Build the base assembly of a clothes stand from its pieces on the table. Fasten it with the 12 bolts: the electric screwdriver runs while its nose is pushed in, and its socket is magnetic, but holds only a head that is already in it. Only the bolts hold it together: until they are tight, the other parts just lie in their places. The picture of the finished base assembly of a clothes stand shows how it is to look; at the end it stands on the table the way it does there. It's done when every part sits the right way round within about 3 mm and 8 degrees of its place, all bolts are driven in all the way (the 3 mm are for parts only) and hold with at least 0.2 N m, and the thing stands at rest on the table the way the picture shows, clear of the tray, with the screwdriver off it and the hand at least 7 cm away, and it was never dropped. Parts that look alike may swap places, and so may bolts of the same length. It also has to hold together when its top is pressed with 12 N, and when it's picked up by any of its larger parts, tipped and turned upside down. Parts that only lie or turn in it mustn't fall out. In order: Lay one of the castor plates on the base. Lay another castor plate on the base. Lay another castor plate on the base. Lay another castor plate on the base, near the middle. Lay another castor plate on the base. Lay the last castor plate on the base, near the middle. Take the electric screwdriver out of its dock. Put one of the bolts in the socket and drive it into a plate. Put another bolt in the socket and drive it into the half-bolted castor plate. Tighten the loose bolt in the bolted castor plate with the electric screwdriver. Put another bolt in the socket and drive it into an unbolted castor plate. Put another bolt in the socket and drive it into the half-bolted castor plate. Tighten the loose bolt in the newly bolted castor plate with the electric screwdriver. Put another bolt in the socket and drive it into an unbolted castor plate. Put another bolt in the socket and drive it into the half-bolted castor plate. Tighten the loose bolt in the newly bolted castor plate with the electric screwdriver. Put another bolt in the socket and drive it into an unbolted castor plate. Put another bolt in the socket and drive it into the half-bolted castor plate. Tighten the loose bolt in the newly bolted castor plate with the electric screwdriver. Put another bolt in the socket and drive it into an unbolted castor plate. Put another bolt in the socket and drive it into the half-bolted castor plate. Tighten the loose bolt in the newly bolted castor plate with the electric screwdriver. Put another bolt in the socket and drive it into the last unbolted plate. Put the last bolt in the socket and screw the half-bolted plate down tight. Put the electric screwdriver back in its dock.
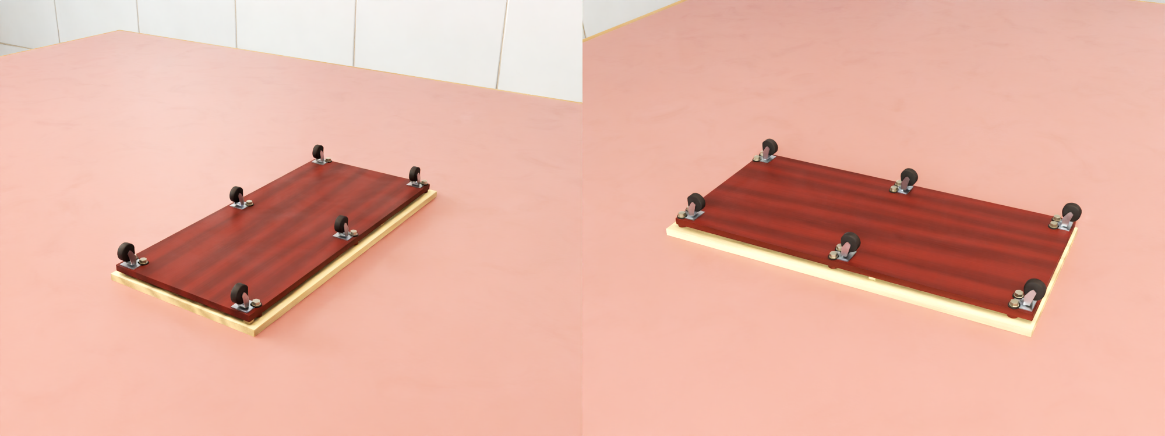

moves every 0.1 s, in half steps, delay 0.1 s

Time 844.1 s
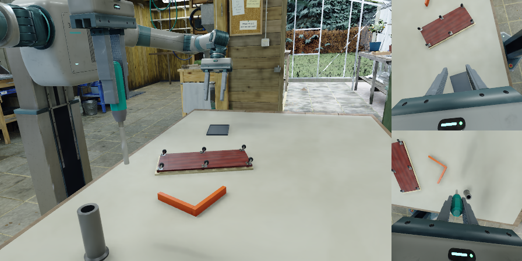C518 R461529375500600500466500406028e379483363 L517563534486590460405500532063e492506639

R425506428500566500500
R446514451498546499500
R468522474
R482524489
R492522498499504502500
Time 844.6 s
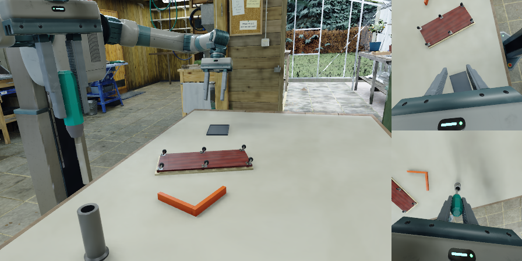C518 R447532361500600500429500430028e364484362 L517563534486591461405499532060e492506639

R495516503
R497510503 L498498501
hold
hold
hold
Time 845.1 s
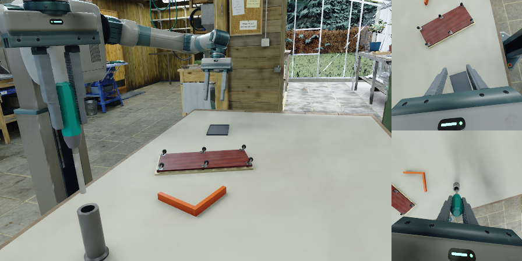C518 R446535361499600500428499431028e363485362 L517563534486591461405499532060e492506639

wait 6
R499502504
R499512504
R499520502
R499524502e498500499
R499526502
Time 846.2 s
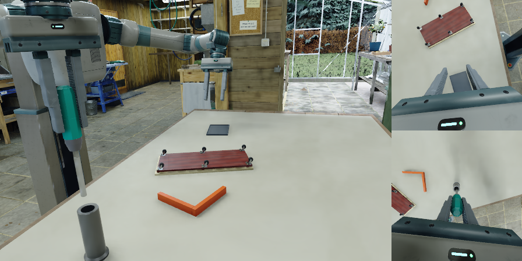C518 R446538361499600500428499430028e363485362 L517563534486591461405499532060e492505639

R499530504
R499544504
R498556501
R498566501
R496572501
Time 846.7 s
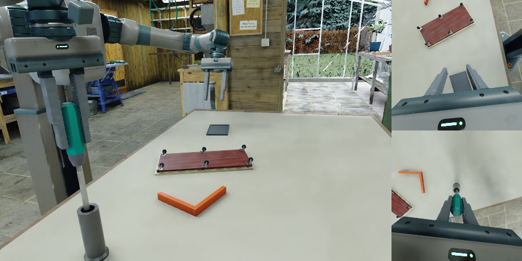C518 R447546361499600500428499430028e362487362 L517563534486591461405499532060e492505639

R498574501
R498574501
R498562501
R498548501
R498536501
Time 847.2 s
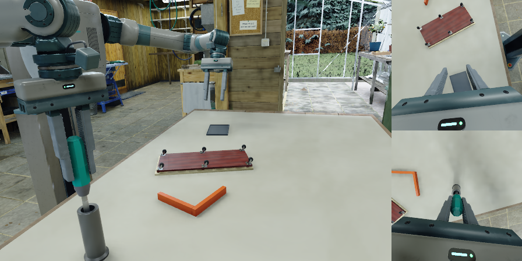C518 R446561361499600500428499430028e362491362 L517563534486591461405499532060e492505639

R499530502
R499522502
R499516502
R499510502
R499508504
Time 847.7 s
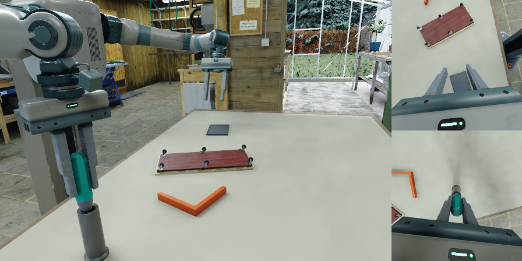C518 R446567361499600500428499430028e362492362 L517563534486591461405499532060e492505639

R499506502
R499506502
hold
R498502499498500499500
hold
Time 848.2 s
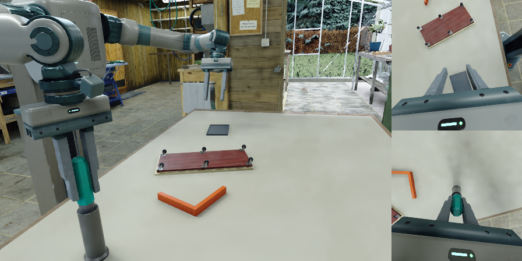C518 R447568361499600500428500430028e362492362 L517563534486591460405499532060e492505639

hold
hold
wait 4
R498500499498500499528
hold
hold
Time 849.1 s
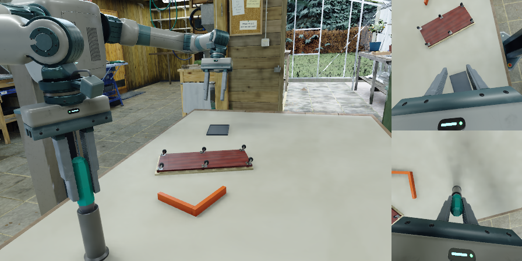C518 R447569361500600500428500430040e362492362 L517563534486591460405499532060e492505639

R498498501500500500500
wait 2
R497488503500500500503
R497468503
R497446503500500500504
R499426502
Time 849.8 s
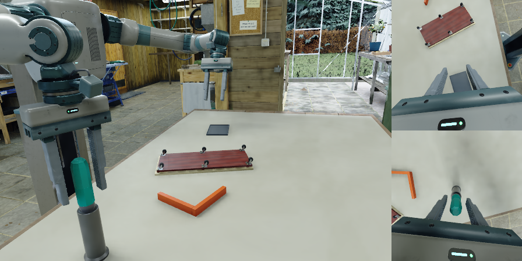C518 R446567361500600500428500430064e361492362 L517563534486591461405499532060e492505639

R499416502500500500504
R499408504
R497414503
R496426505
R496446505
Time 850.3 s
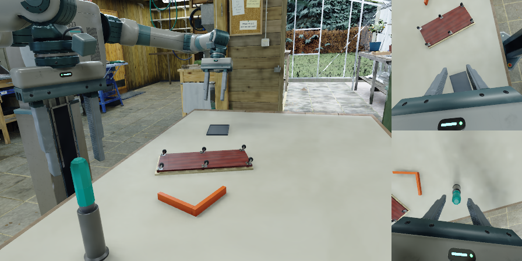C518 R446551361500600500428500430067e361488362 L517563534486591461405499532060e492505639

hold
R499484504500500500506
hold
hold
R498498501500500500497
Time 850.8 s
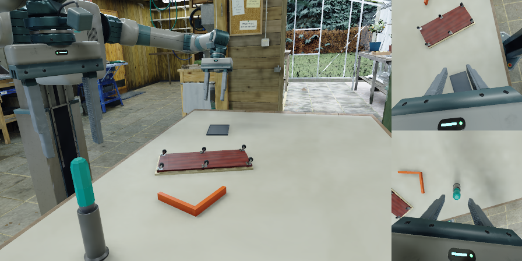C518 R446546361500600500428500430073e362487362 L517563534486591461405499532060e492505639

hold
R498498501
hold
hold
hold
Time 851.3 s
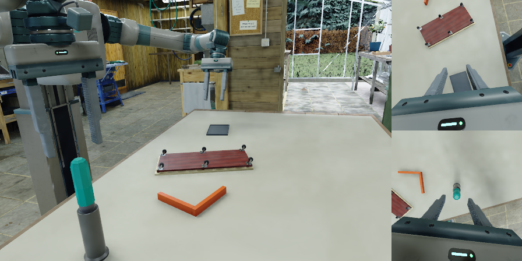C518 R446546361500600500428500430070e361487362 L517563534486591461405499532060e492505639

hold
hold
hold
hold
hold
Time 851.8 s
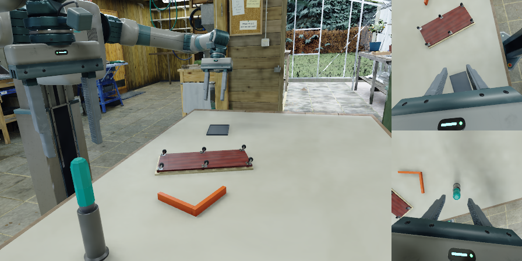C518 R446546361500600500428500430070e361487362 L517563534486591460405499532060e492505639

done
